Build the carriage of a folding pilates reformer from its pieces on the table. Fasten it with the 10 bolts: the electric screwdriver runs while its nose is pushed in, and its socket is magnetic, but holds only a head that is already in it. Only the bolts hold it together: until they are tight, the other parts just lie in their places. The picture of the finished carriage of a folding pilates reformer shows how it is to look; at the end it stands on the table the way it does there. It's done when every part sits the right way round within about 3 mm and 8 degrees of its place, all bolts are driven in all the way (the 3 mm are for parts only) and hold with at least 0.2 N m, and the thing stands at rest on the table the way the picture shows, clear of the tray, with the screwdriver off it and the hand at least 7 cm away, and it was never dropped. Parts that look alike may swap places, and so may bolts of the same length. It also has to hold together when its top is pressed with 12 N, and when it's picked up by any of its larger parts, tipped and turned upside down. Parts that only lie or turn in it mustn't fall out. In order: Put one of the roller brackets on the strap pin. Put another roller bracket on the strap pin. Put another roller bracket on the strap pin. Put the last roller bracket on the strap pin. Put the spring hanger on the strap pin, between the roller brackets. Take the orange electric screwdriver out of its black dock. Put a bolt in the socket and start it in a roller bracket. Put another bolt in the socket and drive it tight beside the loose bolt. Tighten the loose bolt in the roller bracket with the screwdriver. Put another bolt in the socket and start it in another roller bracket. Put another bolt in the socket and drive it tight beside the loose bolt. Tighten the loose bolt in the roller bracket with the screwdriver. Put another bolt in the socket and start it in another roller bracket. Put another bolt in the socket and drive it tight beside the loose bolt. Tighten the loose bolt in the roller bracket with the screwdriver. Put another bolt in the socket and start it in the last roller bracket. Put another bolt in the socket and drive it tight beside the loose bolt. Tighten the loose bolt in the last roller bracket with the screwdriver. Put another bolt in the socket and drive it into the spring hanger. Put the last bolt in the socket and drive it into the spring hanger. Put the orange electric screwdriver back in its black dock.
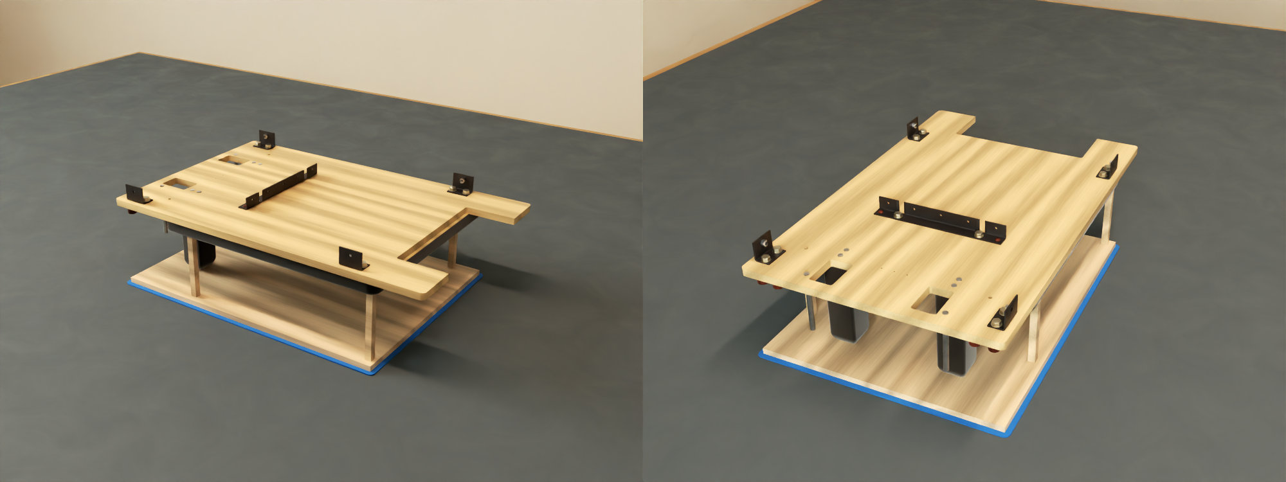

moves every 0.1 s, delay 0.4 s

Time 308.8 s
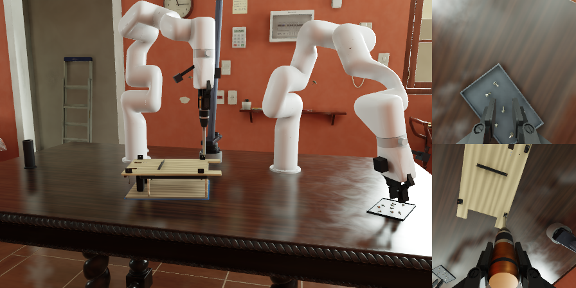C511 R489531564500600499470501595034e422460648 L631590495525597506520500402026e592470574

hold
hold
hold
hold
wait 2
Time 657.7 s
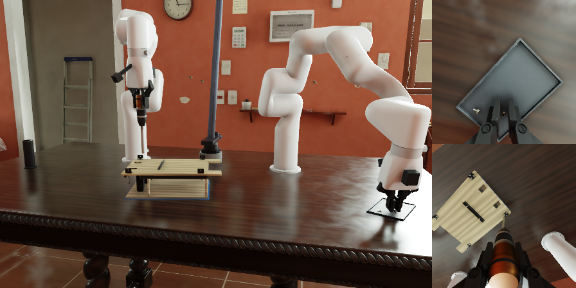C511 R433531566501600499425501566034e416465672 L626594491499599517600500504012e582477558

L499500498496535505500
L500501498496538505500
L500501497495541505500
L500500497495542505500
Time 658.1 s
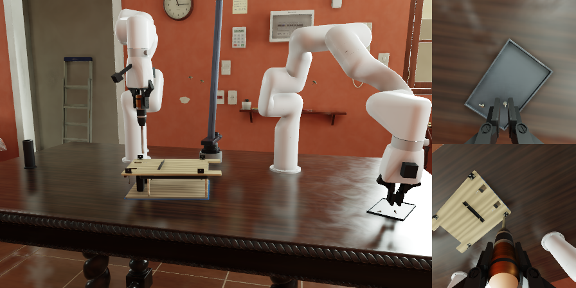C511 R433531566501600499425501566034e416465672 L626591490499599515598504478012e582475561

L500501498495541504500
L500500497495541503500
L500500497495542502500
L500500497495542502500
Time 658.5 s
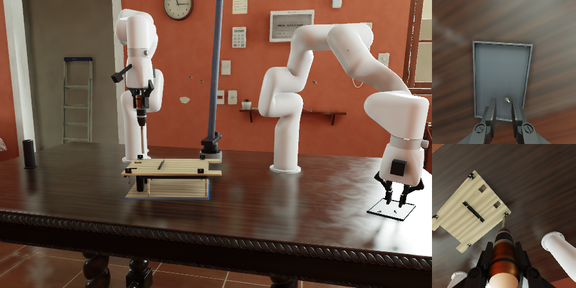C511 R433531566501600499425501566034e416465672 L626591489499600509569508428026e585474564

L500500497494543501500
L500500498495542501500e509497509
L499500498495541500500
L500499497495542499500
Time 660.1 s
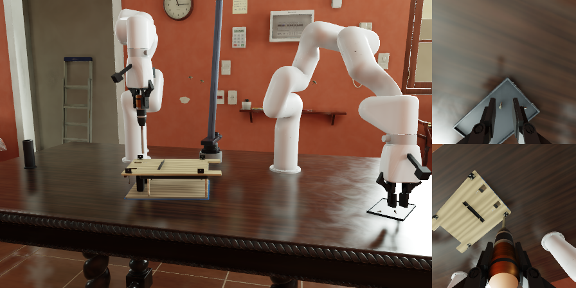C511 R433531566501600499425501566034e416465672 L624591485498599485400498498026e595471573

hold
hold
hold
hold
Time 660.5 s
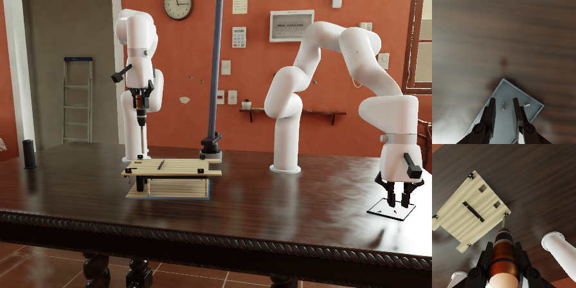C511 R433531566501600499425501566034e416465672 L625591484498598483401500513026e597471574

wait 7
L500501500500500500483
L501504500500499500500
L501506500
L501508501500499500500
L500506500500499500500
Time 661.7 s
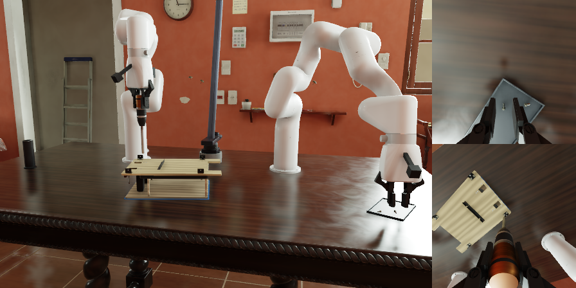C511 R433531566501600499425501566034e416465672 L625591485498598483401500513026e597471575

L500505501
hold
hold
hold
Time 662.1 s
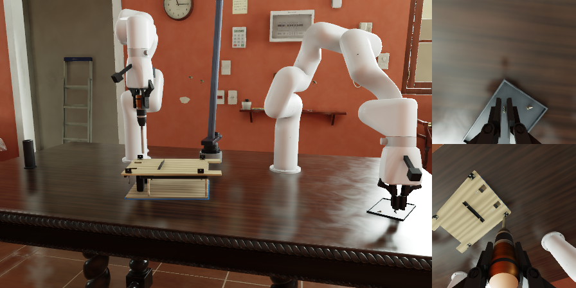C511 R433531566501600499425501566034e416465672 L625594485498598483401500512008e598472573

hold
L499501500
L499503500
L500505501
L501505501
L501504500
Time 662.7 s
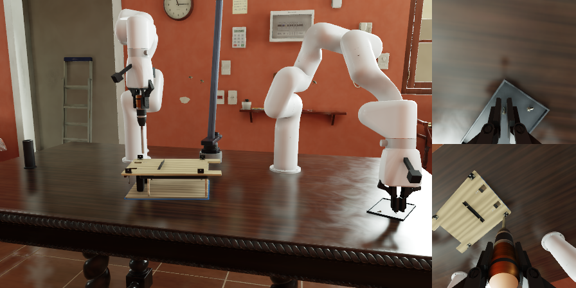C511 R433531566501600499425501566034e416465672 L625594485498598483401500511008e598473573

L500504499
L500503500
L500500500
hold
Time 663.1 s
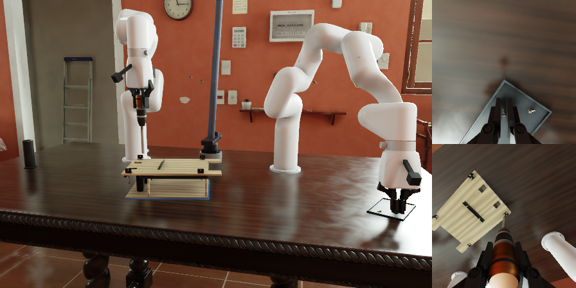C511 R433531566501600499425501566034e416465672 L625596485498598483401500511008e599473572

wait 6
L499501500
L499501500500500500495
hold
hold
hold
L500501500500500500494
L500498501
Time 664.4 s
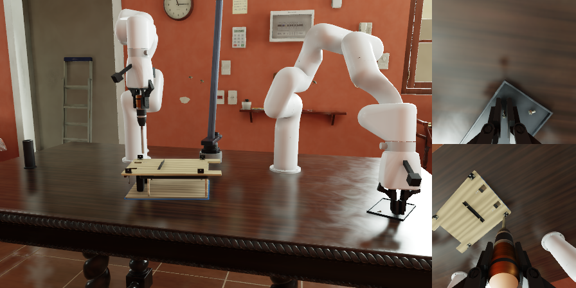C511 R433531566501600499425501566034e416465672 L625596485498598483401500511008e599473572

hold
L501501499
hold
hold
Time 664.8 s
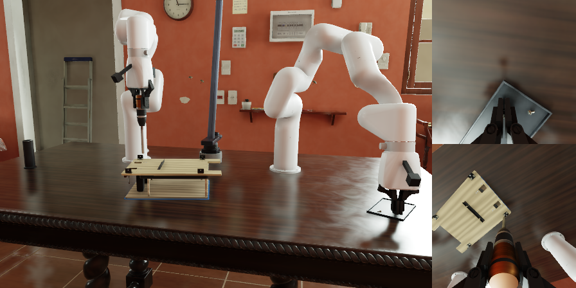C511 R433531566501600499425501566034e416465672 L625596485498599483401500512002e599473572

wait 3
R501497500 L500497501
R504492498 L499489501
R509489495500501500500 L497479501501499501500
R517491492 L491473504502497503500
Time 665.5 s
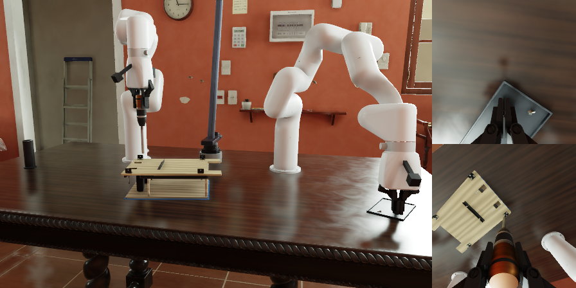C511 R433531566501600499425501566034e416465672 L625596485498598483401500512002e599473572

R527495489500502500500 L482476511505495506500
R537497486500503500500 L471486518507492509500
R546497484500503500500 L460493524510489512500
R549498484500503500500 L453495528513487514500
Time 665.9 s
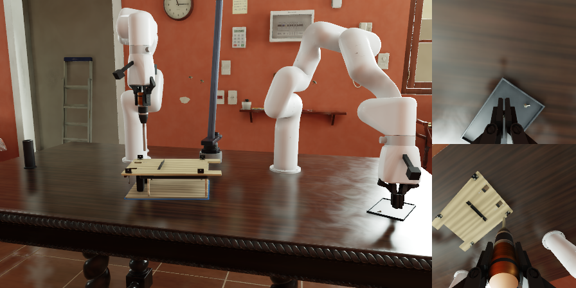C511 R437528564501600499425501567034e417464669 L623589486497599484400498510004e596470576

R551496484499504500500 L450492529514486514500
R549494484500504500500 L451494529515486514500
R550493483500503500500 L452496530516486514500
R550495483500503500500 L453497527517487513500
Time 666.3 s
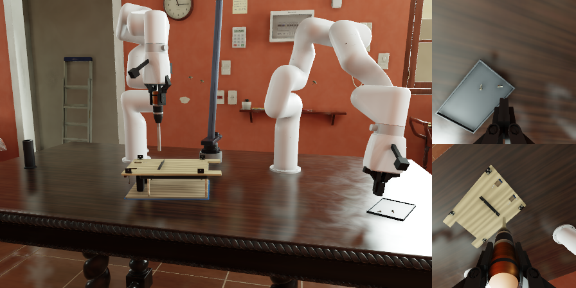C511 R455527557500600500428501570034e417461657 L608584496483599496402483493000e589466581

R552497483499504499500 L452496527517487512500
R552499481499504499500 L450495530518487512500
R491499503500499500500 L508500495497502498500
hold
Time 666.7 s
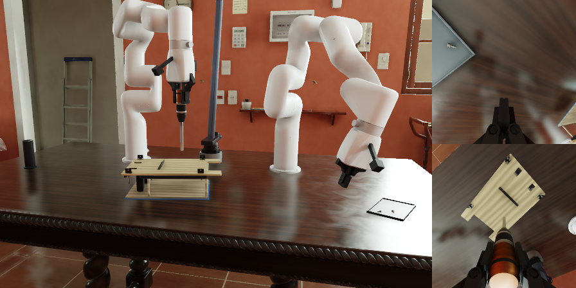C511 R475525550500600500432500573034e418460640 L589582507465593511410470469000e584464584

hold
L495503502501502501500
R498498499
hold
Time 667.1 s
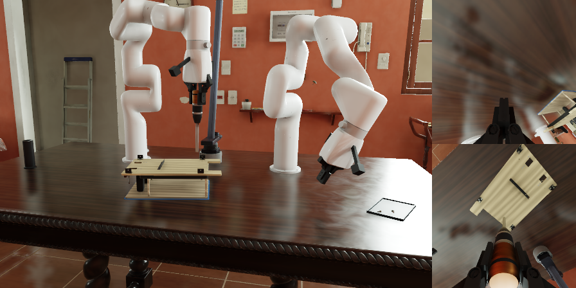C511 R478524548501600498433502574034e418460638 L587581509463592513412470464000e583464584

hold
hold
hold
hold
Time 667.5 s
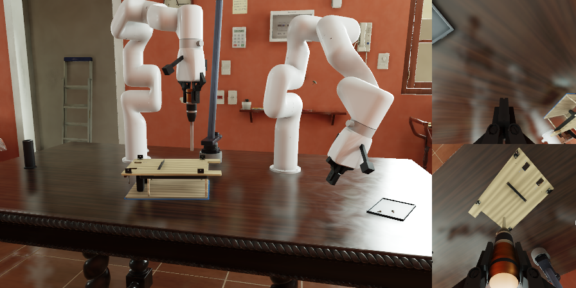C511 R478525549500600500433500574034e418460637 L586582509463592514411469466000e584464584

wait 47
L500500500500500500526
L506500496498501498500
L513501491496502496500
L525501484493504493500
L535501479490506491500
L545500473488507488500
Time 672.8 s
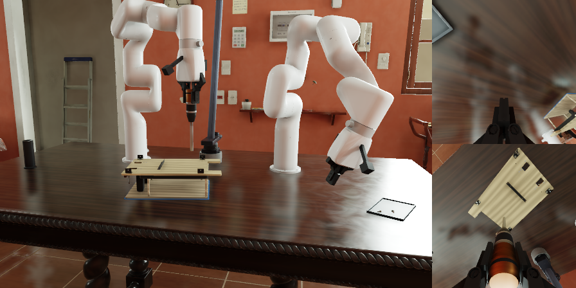C511 R478525549500600500433500574034e418460637 L586582509463592514411469466001e584464584

L548501473487508487500
L547502472487509486500
L547502473488508486500
L540503477490507487500
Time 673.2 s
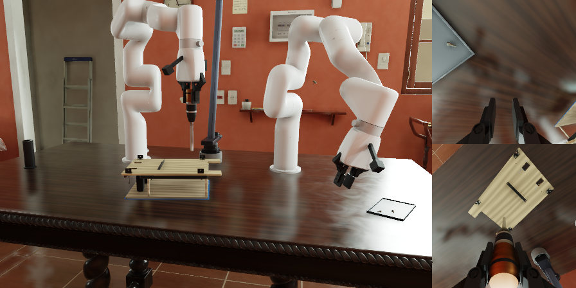C511 R478525549500600500433500574034e418460637 L598582502473596505406475475026e586465582

L535505482491506488500
L524511488494504491500e512506494
L513517493496502495500
L505518498498501498500
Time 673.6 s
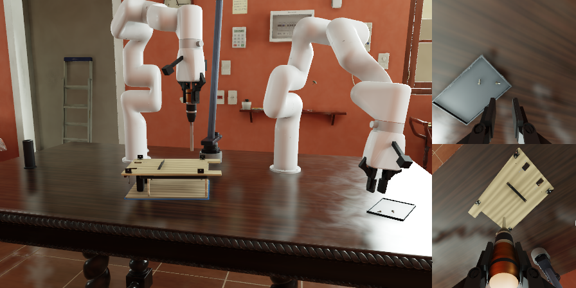C511 R478525549500600500433500574034e418460637 L616583490491599490401490490026e590467578

L502513500
L501508500
hold
hold
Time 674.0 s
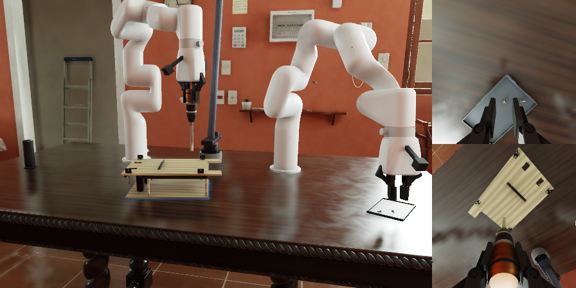C511 R478525549500600500433500574034e418460637 L625588485500599483400500495026e595470575

hold
hold
hold
hold
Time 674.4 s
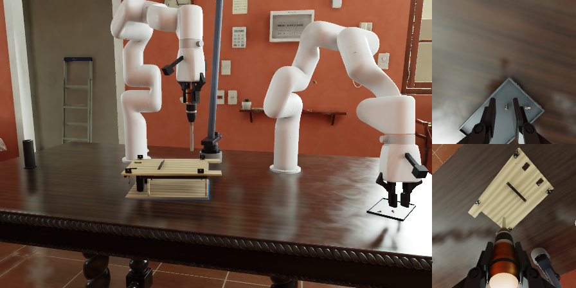C511 R478525549500600500433500574034e418460637 L625591485501598483400500495026e596471574

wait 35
L499500500500502500484
L498501500500504500500
L496502500500505500500
L496503500500506500500
L497504500500505500500
L498507500500504500500
L497507500
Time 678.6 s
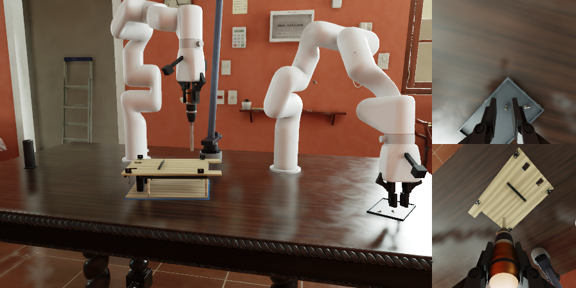C511 R478525549500600500433500574034e418460637 L625591485500598482400500499015e596471574

hold
hold
hold
hold
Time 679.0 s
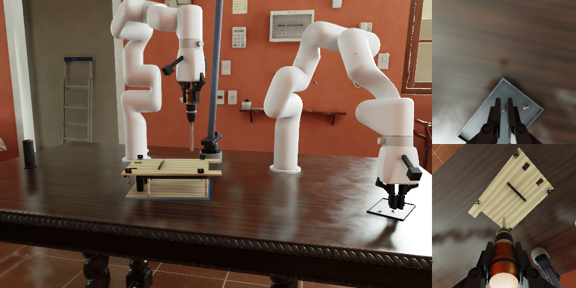C511 R478525549500600500433500574034e418460637 L623594485499598483400500506010e597472573

hold
L501500500
L502501500
L503502500
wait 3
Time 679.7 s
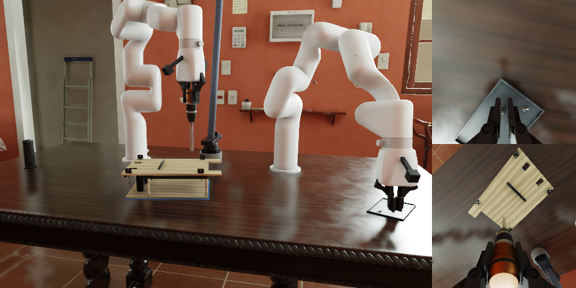C511 R478525549500600500433500574034e418460637 L623594485499598482400500506010e597472573

hold
hold
L499500500
L498500500
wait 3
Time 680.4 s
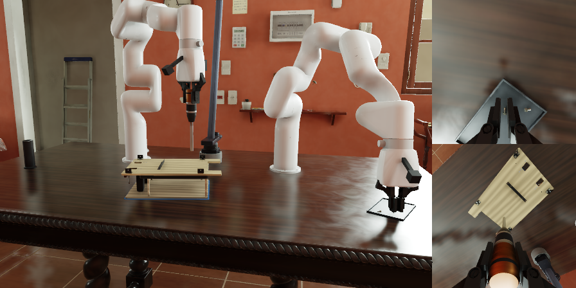C511 R478525549500600500433500574034e418460637 L624594485499598482400500506010e597472573

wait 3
L500502501
L500504501
L500505500
L500504499
L500503499
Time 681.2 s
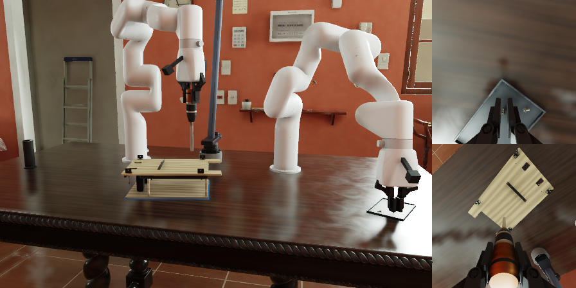C511 R478525549500600500433500574034e418460637 L623594485499598482400500506010e597472573

L500504501
L500500500
hold
hold
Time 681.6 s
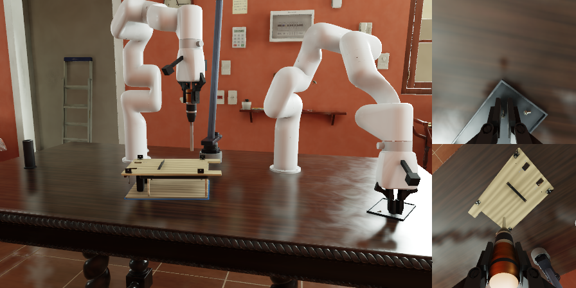C511 R478525549500600500433500574034e418460637 L623596485499598482400500506010e598473572

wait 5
L500501500500500500490
hold
hold
hold
L500498501
hold
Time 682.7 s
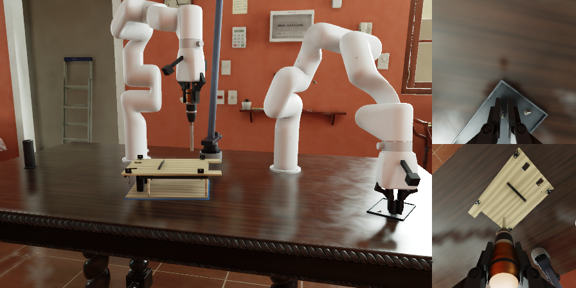C511 R478525549500600500433500574034e418460637 L623596485499598482400500506005e598473572

L501501500
hold
hold
L500500500
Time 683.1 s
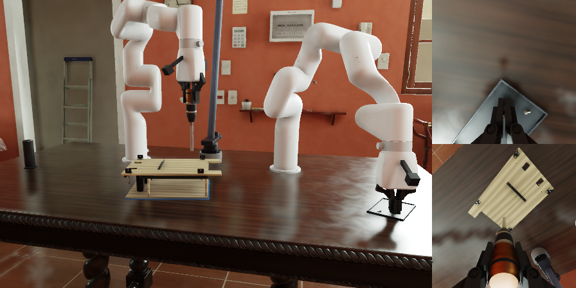C511 R478525549500600500433500574034e418460637 L623596486499598482400500506002e598472573

hold
hold
hold
hold
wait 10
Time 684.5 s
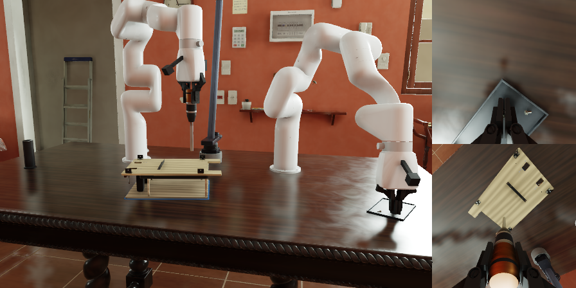C511 R478525549500600500433500574034e418460637 L624596485499598483400500506002e598473572

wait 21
R501499499 L500499500
R509499496500501500500 L500491500
R519499493 L499481501501500500500
R531499489500502500500 L494475503502498502500
R540497485499503500500 L485476508504496505500
R547498483499503500500 L474482516506493508500
R549498483499503500500 L465490523509490511500
R545499483500503499500 L457495528512488514500
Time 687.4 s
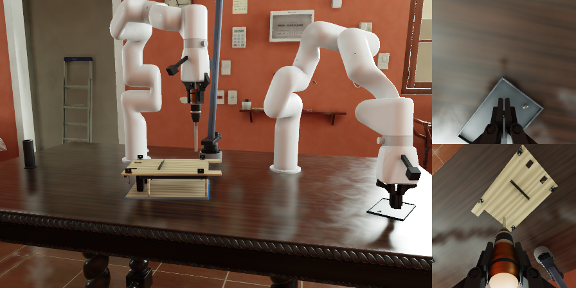C511 R485524546500600500434500575034e419461629 L623590486499599484400499505002e595470575

R539499485500503499500 L454494527514487514500
R533498487499503499500 L450493527515487515500
R526499491499502500500 L449495527516487514500
R517498493 L449494527516487514500
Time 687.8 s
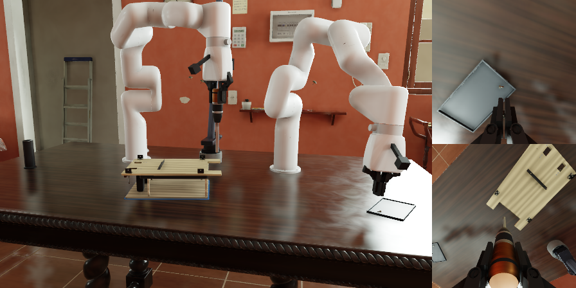C511 R504524539499600500437500578034e425469609 L610584495486599494401486491002e589466581

R511499496500501500500 L448494528517488513500
L450494528517487512500
L449494528518488512500
L449494528519488511500
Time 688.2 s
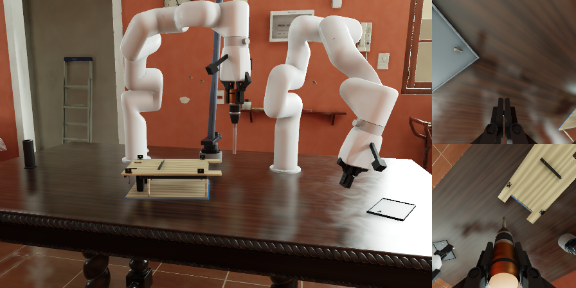C511 R515524534500600499440500580034e435478601 L589582506467594511409472468002e584464584

L449494529520489511500
L449494530520489511500
L453494530520490510500
L453494529520491509500
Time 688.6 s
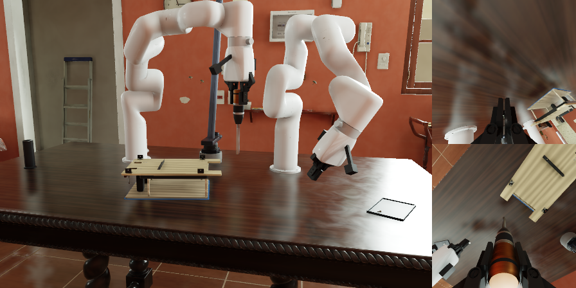C511 R517524534500600499440501580034e436479600 L569579518451583526422470445002e581463585

L450495530521492509500
L455496525519493507500e505503492
L459496523518494506500
L468496517515495505500
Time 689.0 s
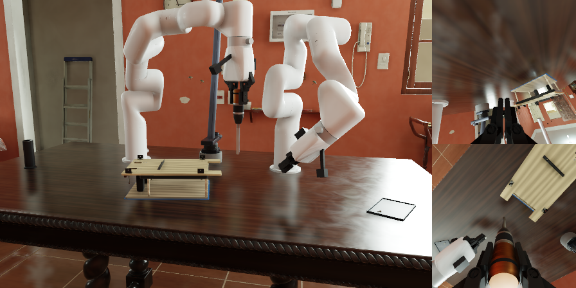C511 R517524534500600499440501580034e436479600 L548576531436566539435480427002e579463585

L473496515512496505500
L482498510508497503500
L489498507505498502500
hold
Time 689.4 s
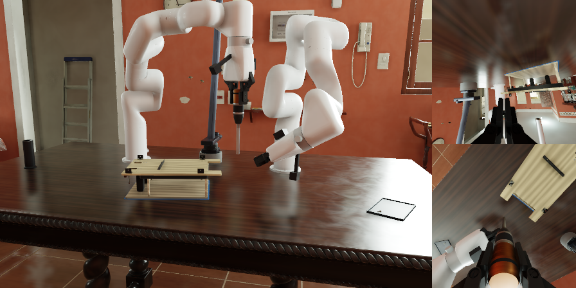C511 R517524534500600499440501580034e436479600 L531575541428549549442495419002e580464581

L499500501
hold
hold
L500500500
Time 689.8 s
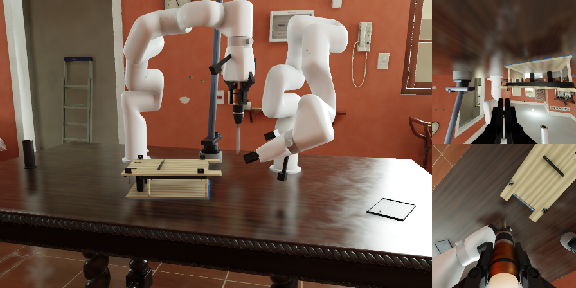C511 R517524534500600499440501580034e436479600 L526574544425542550445500417002e580464580

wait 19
R501499501
R505497508
R509495516
R513493524
R514494526
R513496524
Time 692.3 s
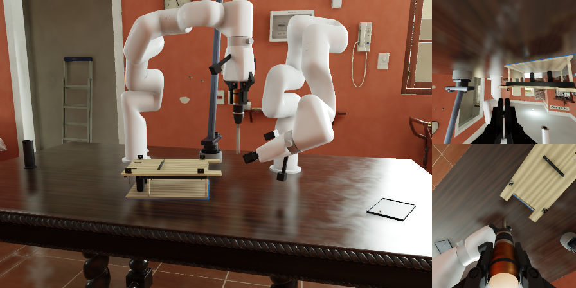C511 R517524534500600499441501580034e436479601 L526574544425542550445500417002e581464580

R511498520
R506503513
R501508505
R498506499
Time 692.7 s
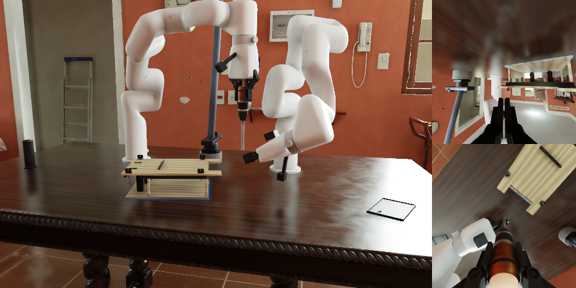C511 R522522544500600499440501580034e437476604 L526574544425542550445500417002e581464580

R499502499
hold
hold
hold
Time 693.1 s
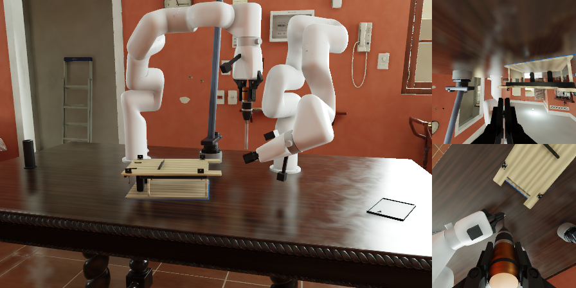C511 R524524548500600499440501580034e436475606 L526574544425542550445500417002e581464580

hold
hold
hold
hold
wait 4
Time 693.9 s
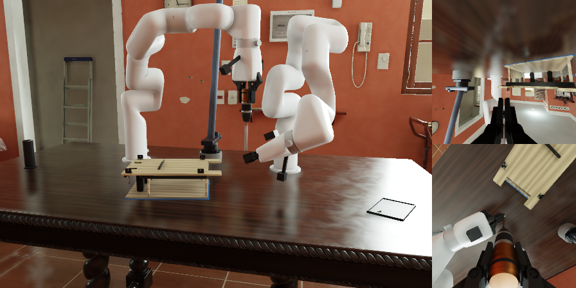C511 R524524548500600499440501580034e436475606 L526574544425542550445500417002e581464580

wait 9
R500500500
R499502500
R498504500
R497505500
R498503500
hold
hold
hold
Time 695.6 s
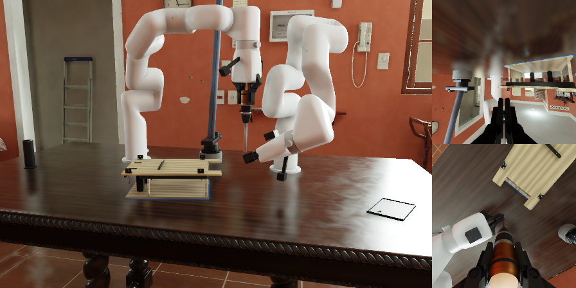C511 R524526548500600499440500580034e436475606 L526574544425542550445500417002e581464580

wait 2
R500500500
R499500499
R499500499
L500499500
R500500500
R500500500
R500500500
